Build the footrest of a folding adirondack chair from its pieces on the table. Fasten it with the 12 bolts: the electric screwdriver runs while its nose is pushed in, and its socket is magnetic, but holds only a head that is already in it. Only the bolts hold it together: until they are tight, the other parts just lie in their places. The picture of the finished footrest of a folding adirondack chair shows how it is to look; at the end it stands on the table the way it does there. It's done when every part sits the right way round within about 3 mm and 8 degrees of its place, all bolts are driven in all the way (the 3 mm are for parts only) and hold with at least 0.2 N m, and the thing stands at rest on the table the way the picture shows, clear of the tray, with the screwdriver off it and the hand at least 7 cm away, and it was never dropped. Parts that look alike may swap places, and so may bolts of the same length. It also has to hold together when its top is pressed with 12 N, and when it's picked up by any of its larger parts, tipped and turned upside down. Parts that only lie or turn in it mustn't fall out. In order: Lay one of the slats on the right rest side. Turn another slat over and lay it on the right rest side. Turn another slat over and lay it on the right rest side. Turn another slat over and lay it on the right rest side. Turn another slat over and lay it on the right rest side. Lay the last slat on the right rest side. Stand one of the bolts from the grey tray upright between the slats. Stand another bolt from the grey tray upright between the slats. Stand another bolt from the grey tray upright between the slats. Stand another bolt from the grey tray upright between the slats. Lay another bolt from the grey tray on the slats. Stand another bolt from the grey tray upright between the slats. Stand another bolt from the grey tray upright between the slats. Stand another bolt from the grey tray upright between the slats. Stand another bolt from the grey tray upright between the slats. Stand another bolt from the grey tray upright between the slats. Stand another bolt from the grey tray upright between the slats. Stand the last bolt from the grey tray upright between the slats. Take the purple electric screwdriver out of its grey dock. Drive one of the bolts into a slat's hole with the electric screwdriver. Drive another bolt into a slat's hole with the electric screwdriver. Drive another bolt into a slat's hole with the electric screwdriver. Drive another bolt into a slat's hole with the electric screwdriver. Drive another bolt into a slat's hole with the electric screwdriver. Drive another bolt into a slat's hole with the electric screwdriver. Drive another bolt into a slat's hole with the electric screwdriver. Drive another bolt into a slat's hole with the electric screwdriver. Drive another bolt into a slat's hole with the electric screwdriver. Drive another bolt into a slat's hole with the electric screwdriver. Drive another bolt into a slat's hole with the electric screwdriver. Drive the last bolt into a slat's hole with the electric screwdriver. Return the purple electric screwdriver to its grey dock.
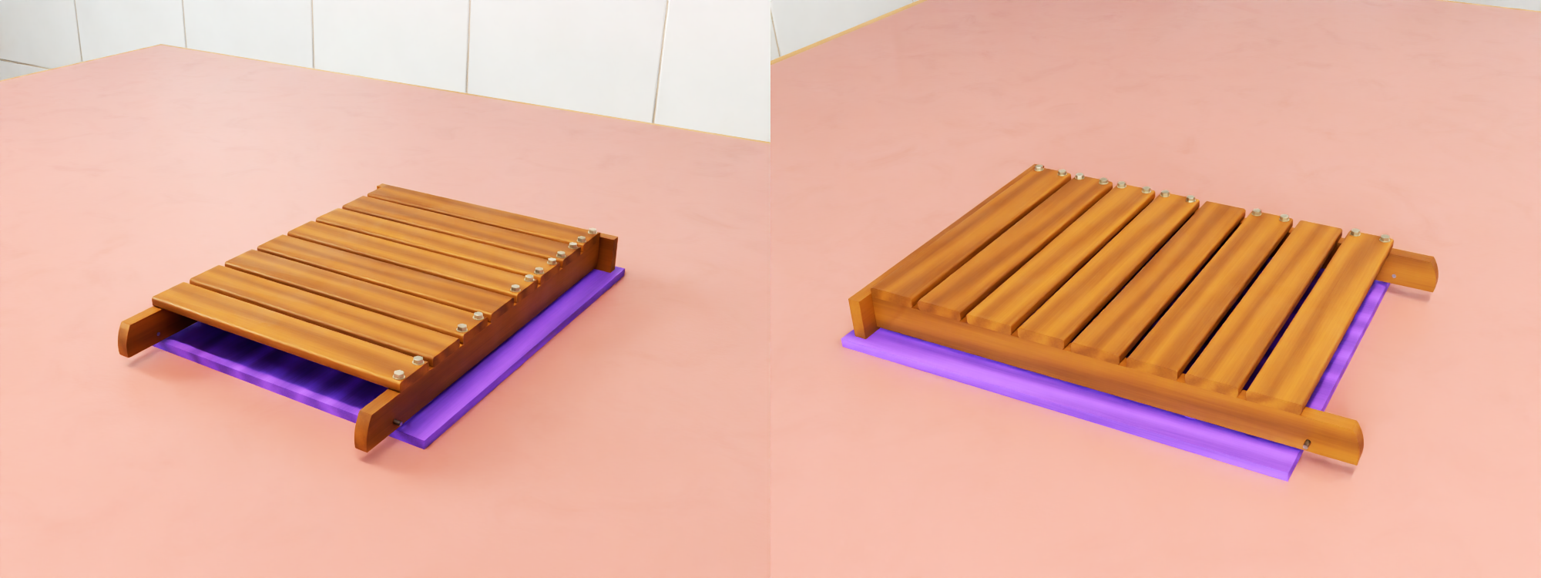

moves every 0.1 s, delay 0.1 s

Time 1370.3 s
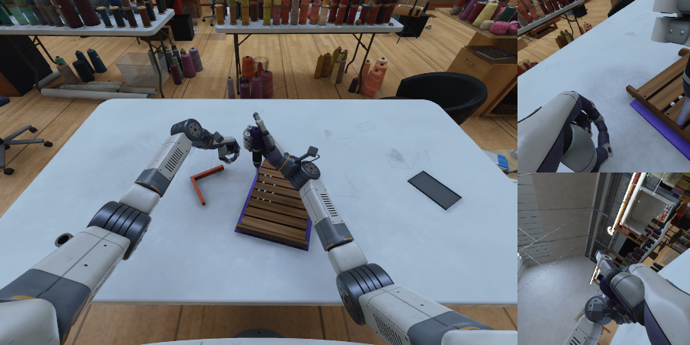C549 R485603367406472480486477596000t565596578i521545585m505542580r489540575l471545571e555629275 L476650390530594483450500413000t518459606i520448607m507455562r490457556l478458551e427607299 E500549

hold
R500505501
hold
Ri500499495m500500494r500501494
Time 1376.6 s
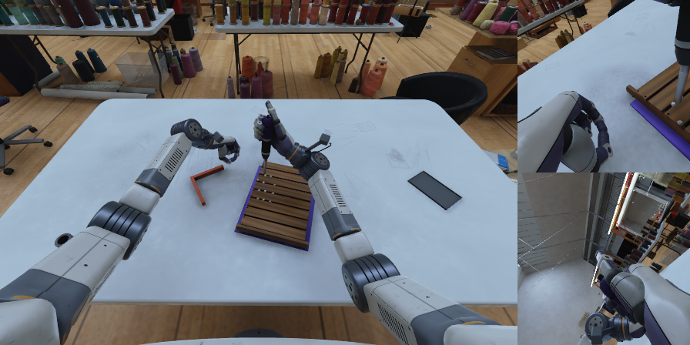C549 R493598373407468482488481597000t565597578i521543584m505541579r489539575l471545571e558626279 L476650390530594483450500413000t518459606i520448607m507455562r490457556l478458551e427607299 E500549

R500499498502500498500
hold
hold
hold
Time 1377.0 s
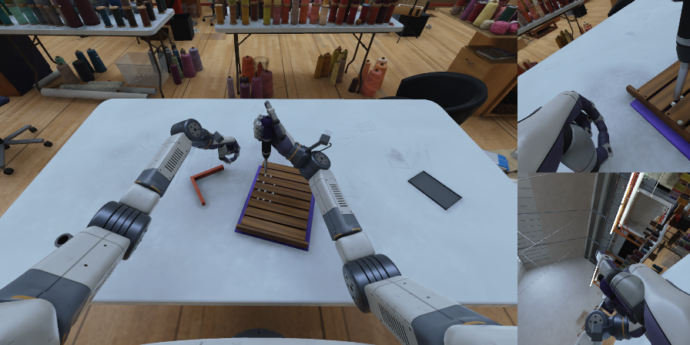C549 R493598372406471481487478597000t565597578i521543584m505541579r489539575l471545571e559626279 L476650390530594483450500413000t518459606i520448607m507455562r490457556l478458551e427607299 E500549

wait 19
R500502500
R500507500
R500509500
R500509501
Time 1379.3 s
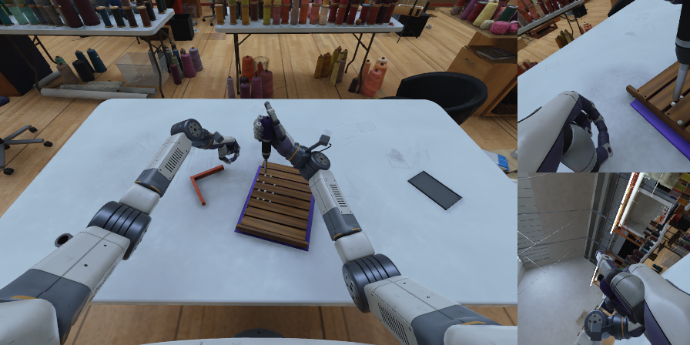C549 R493599373406471481487478597000t565597578i521543584m505541579r489539575l471545571e558626279 L476650390530594483450500413000t518459606i520448607m507455562r490457556l478458551e427607299 E500549

R500507500
R500505500
R500504499
R500505500
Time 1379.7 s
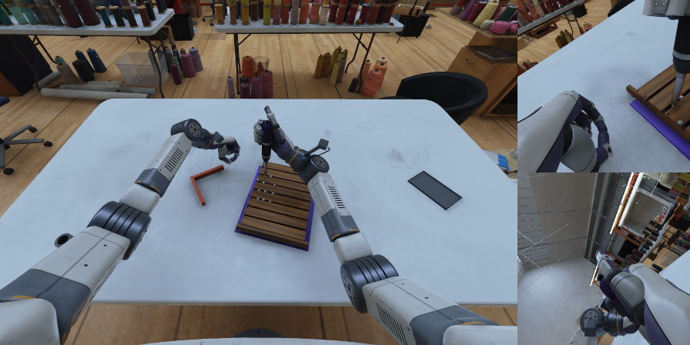C549 R493602373406471481487478597000t565597578i521543584m505541579r489539575l471545571e557626279 L476650390530594483450500413000t518459606i520448607m507455562r490457556l478458551e427607299 E500549

R500506500
R500506501
hold
R501505501
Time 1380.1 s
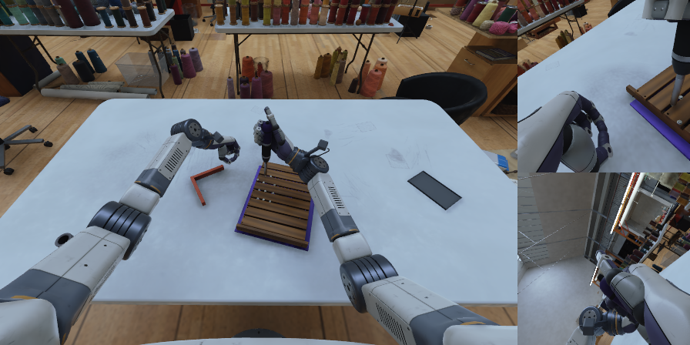C549 R492603373406471481487478597000t565597577i521543584m505541579r489539575l471545571e557626279 L476650390530594483450500413000t518459606i520448607m507455562r490457556l478458551e427607299 E500549

R501503500
R500500500
R500497500
R501494500i500498495
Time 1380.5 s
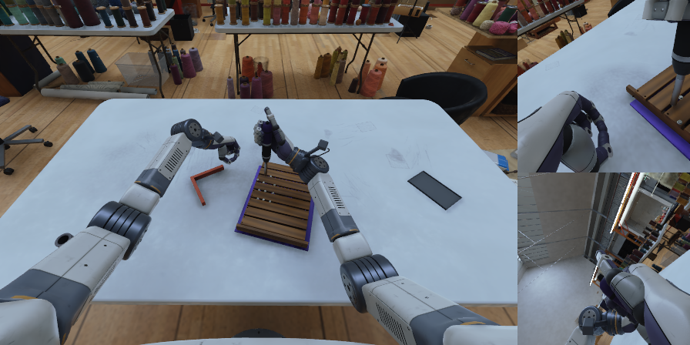C549 R493603373406471481487478597000t565597577i521543584m505541579r489539575l471545571e557626279 L476650390530594483450500413000t518459606i520448607m507455562r490457556l478458551e427607299 E500549

R501489500
R500484501
R499485506
R499491515
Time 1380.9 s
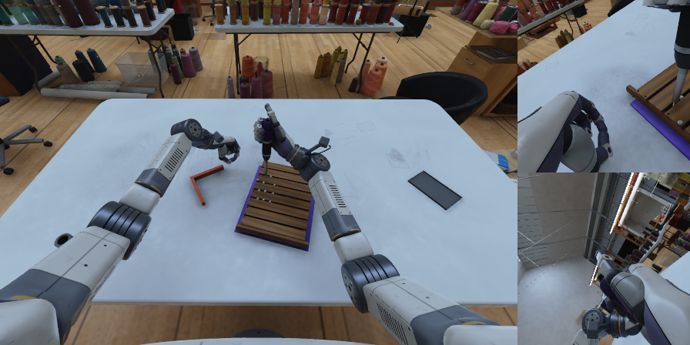C549 R493598373406471481487478597000t565597577i521543583m505541579r489539575l471545571e558626280 L476650390530594483450500413000t518459606i520448607m507455562r490457556l478458551e427607299 E500549

R499497522
R499499525
R499499525
R499499523
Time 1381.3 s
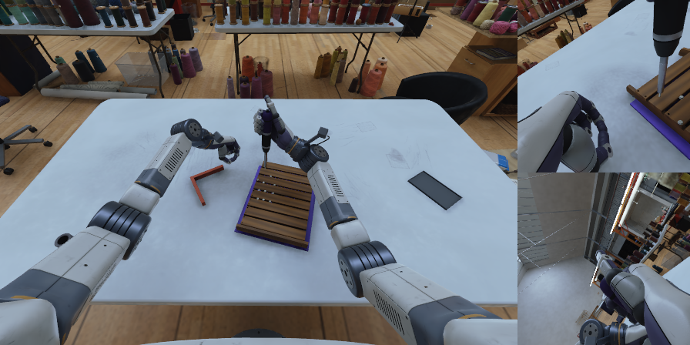C550 R492597381406470481487478597000t565597577i521543583m505541579r489539575l471545571e555619288 L476650390530594483450500413000t518459606i520448607m507455562r490457556l478458551e427607299 E500549

R499499519
R498500513
R499500508
R500499505
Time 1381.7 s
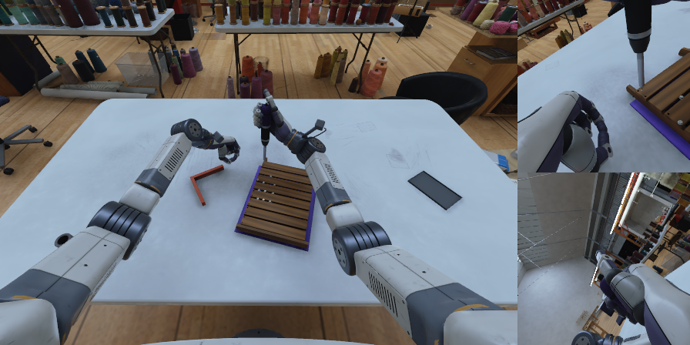C550 R492597388406470481487478597000t565597577i521543583m505541579r489539575l471545571e552614294 L476650390530594483450500413000t518459606i520448607m507455562r490457556l478458551e427607299 E500549

R500499503
R500499501
hold
hold
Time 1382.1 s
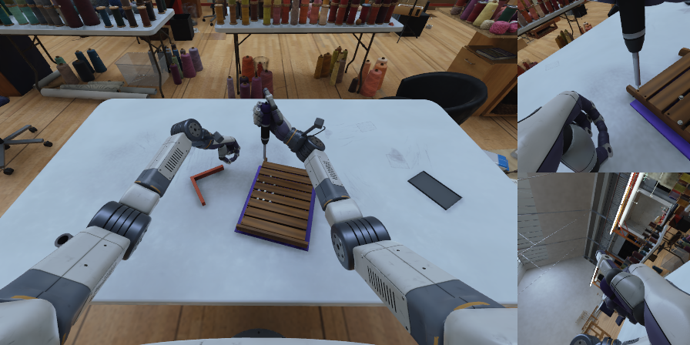C549 R492597390406471481487478597000t565597577i521543583m505541579r489539575l471545571e552613295 L476650390530594483450500413000t518459606i520448607m507455562r490457556l478458551e427607299 E500549

hold
hold
hold
hold
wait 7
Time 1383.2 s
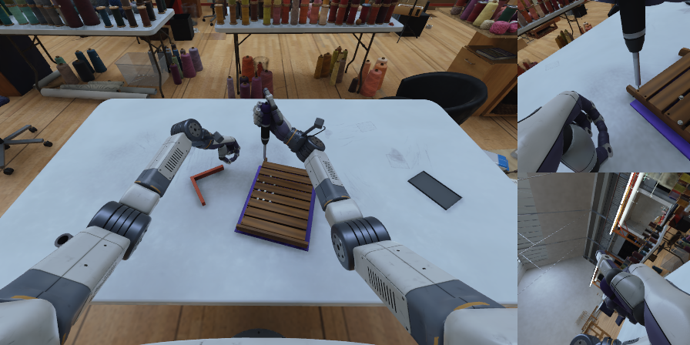C549 R492597389406471481487478597000t565597577i521542583m505541579r489539575l471545571e552613295 L476650390530594483450500413000t518459606i520448607m507455562r490457556l478458551e427607299 E500549

Rr499501494
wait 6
R500500500
R500502500
R500503501
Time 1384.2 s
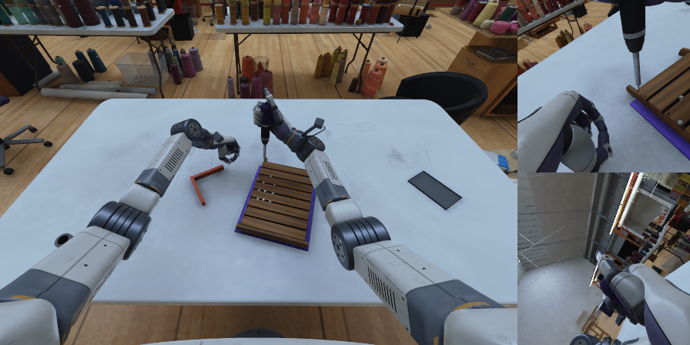C549 R492597390406471481487478597000t565597578i521542583m505541579r488539575l471545571e552613295 L476650390530594483450500413000t518459606i520448607m507455562r490457556l478458551e427607299 E500549

R500503501
R500502500
R500502499
R499502499
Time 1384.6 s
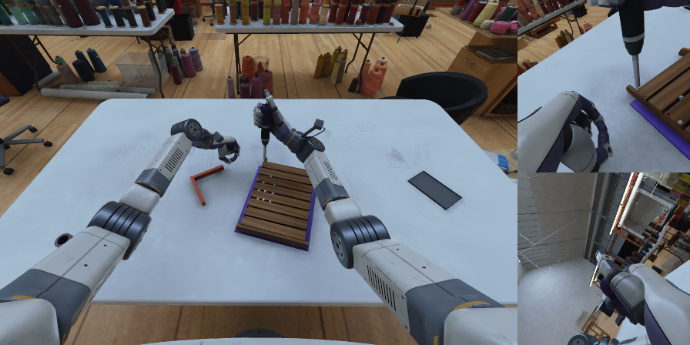C549 R492599390406471481487478597000t565597578i521542583m505541579r488539575l471545571e552613296 L476650390530594483450500413000t518459606i520448607m507455562r490457556l478458551e427607299 E500549

R499503500
R500499500
hold
hold
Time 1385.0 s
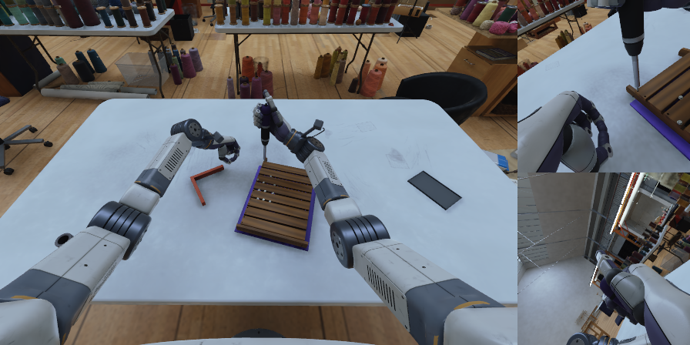C549 R492599390406471481487478597000t565597578i521542583m505541579r488539575l471545571e552613296 L476650390530594483450500413000t518459606i520448607m507455562r490457556l478458551e427607299 E500549

hold
hold
hold
hold
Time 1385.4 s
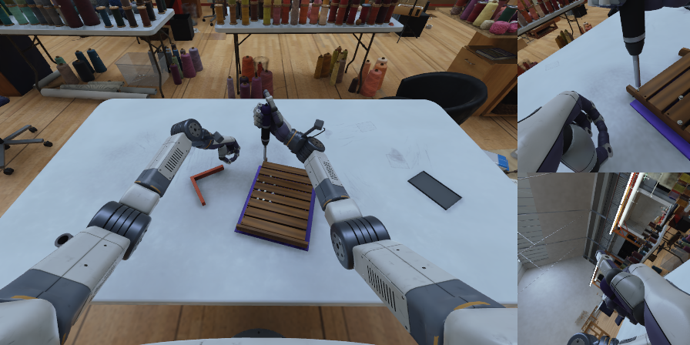C549 R492599390406471481487478597000t565597578i521542583m505541579r488539575l471545571e552613296 L476650390530594483450500413000t518459606i520448607m507455562r490457556l478458551e427607299 E500549

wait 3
R499500500i500499495
hold
R499501500
Re504497503
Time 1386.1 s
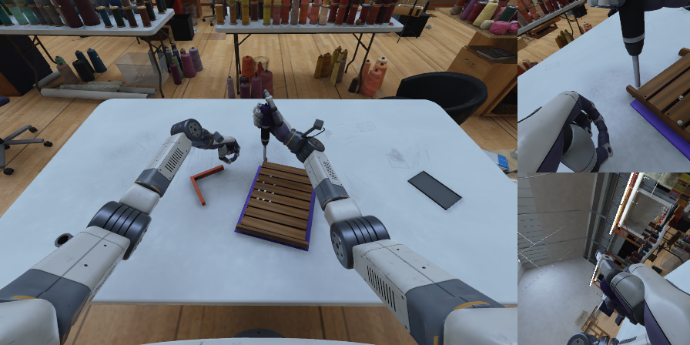C549 R492599390406471481487478597000t565597578i521542583m505541579r488539575l471545571e552613296 L476650390530594483450500413000t518459606i520448607m507455562r490457556l478458551e427607299 E500549

R500501501
hold
R500501499
hold
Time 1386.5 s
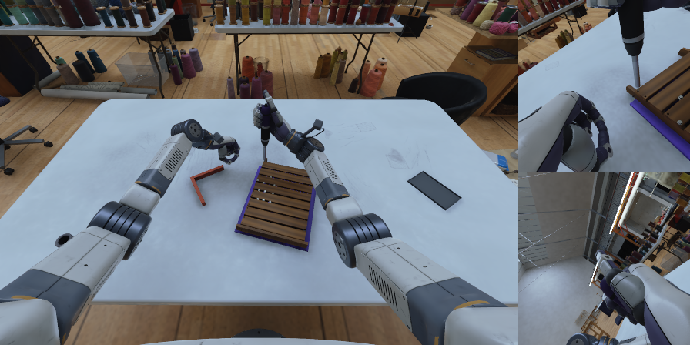C549 R492599390406471481487478597000t565597578i521542583m505541579r488539575l471545571e553612296 L476650390530594483450500413000t518459606i520448607m507455562r490457556l478458551e427607299 E500549

R500500499
R501501499
hold
R501501500
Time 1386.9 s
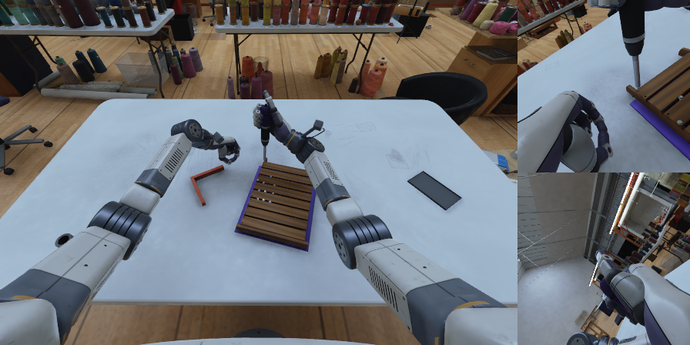C549 R492599390406471481487478597000t565597578i521542583m505541579r488539575l471545571e553613296 L476650390530594483450500413000t518459606i520448607m507455562r490457556l478458551e427607299 E500549

R501501501
hold
R500501502
hold
hold
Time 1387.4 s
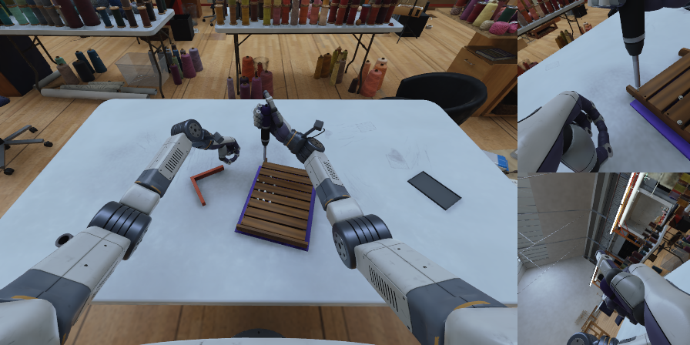C549 R492599390406471481487478597000t565597578i521542583m505541579r488539575l471545571e553612296 L476650390530594483450500413000t518459606i520448607m507455562r490457556l478458551e427607299 E500549

R500501500
hold
hold
hold
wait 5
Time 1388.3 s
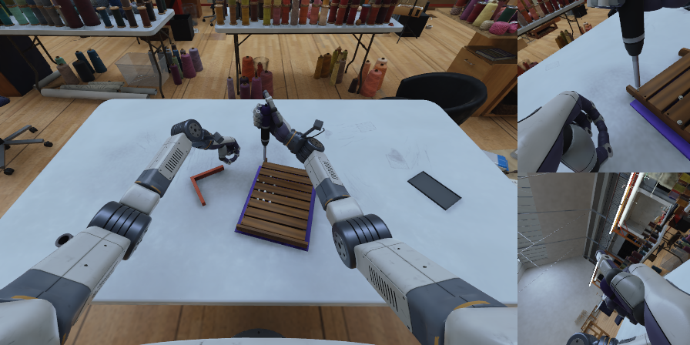C549 R492599390406471481487478597000t565597578i521542583m505541579r488539575l471545571e553612296 L476650390530594483450500413000t518459606i520448607m507455562r490457556l478458551e427607299 E500549

hold
R500500501
hold
R500501502
R500501501
hold
R499501499
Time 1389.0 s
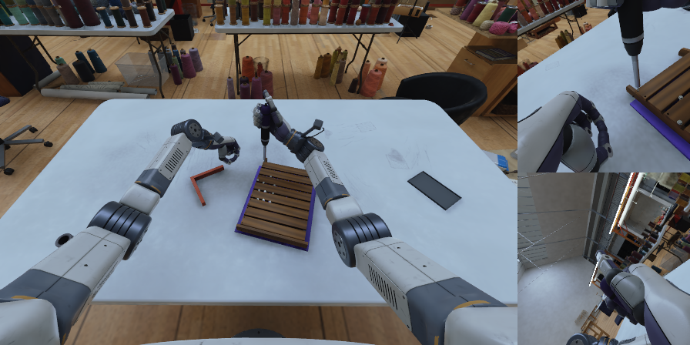C549 R492599390406471481487478597000t565597577i521542583m505541579r488539575l471545571e553612297 L476650390530594483450500413000t518459606i520448607m507455562r490457556l478458551e427607299 E500549

R499501498
R500500498
R501500498
hold
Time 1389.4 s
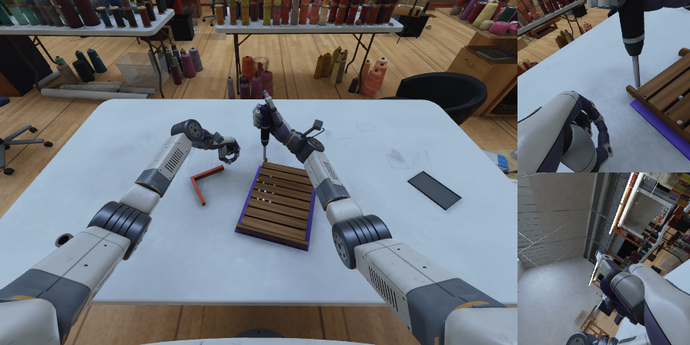C549 R492599390406472481487478597000t565597578i521542583m505541579r488539575l471545571e553613296 L476650390530594483450500413000t518459606i520448607m507455562r490457556l478458551e427607299 E500549

R501501499
R501500500
hold
R501501501
R501501502
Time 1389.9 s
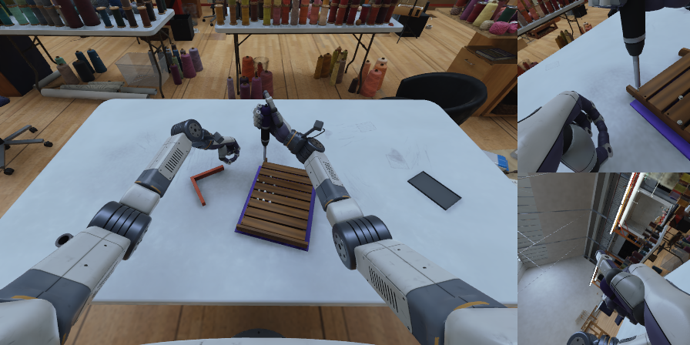C549 R492599389406471481487478597000t565597578i521542583m505541579r488539575l471545571e553613296 L476650390530594483450500413000t518459606i520448607m507455562r490457556l478458551e427607299 E500549

hold
R500501502
R499501502500500500500
hold
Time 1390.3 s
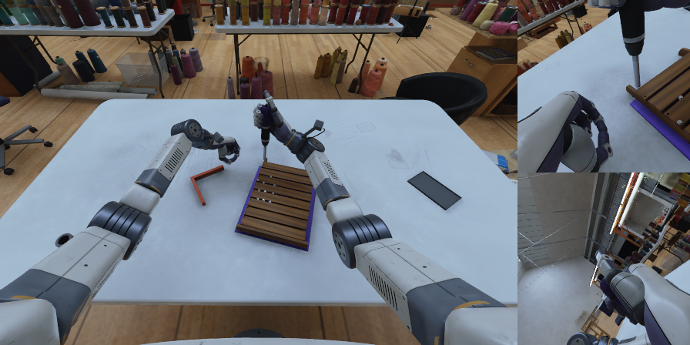C549 R492599390406471481487478597000t565597578i521542583m505541579r488539575l471545571e553612296 L476650390530594483450500413000t518459606i520448607m507455562r490457556l478458551e427607299 E500549

R500501500
hold
hold
hold
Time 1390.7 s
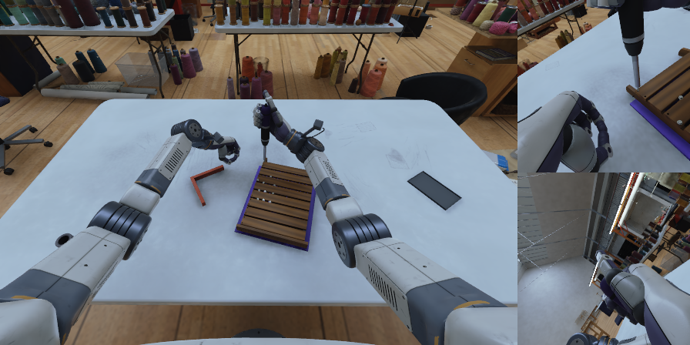C549 R492599390406471481487478597000t565597577i521542583m505541579r488539575l471545571e553612296 L476650390530594483450500413000t518459606i520448607m507455562r490457556l478458551e427607299 E500549

hold
hold
hold
hold
hold
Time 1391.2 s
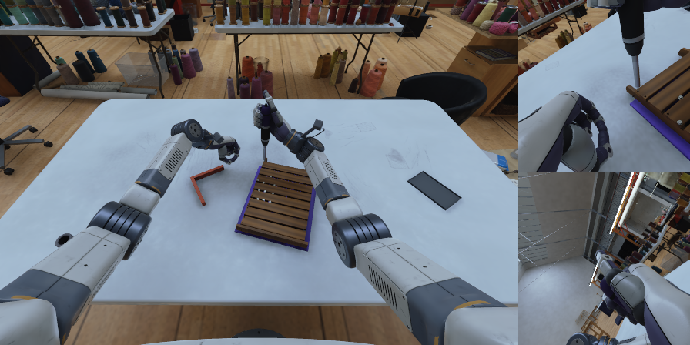C549 R492599390406471481487478597000t565597577i521542583m505541579r488539575l471545571e553612296 L476650390530594483450500413000t518459606i520448607m507455562r490457556l478458551e427607299 E500549

hold
hold
R500500500
hold
